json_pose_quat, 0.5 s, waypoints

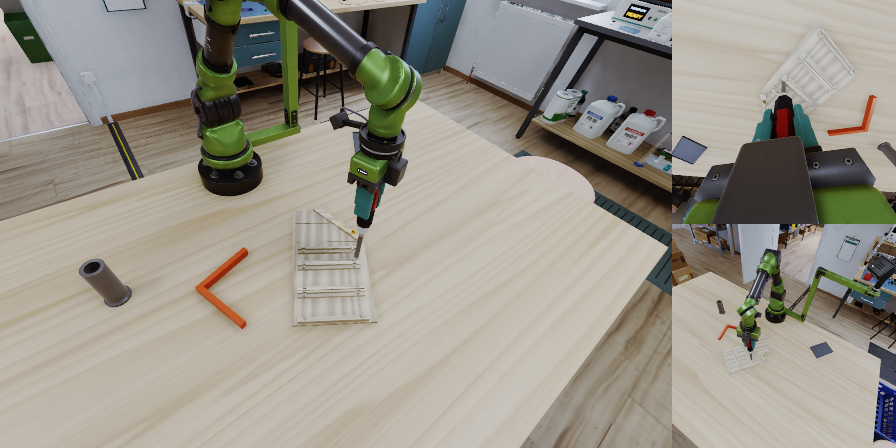R 433 104 195, 0 0 -100, 34 -94 0, 28. Camera 703 -203 584, -50 44 -74, 59 80 8
{"arm": {"position": [0.433, 0.104, 0.195], "rotation": [0.002, -0.985, -0.173, -0.002], "gripper": 0.028}}

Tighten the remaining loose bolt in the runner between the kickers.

{"arm": {"position": [0.429, 0.101, 0.185], "gripper": 0.000}}
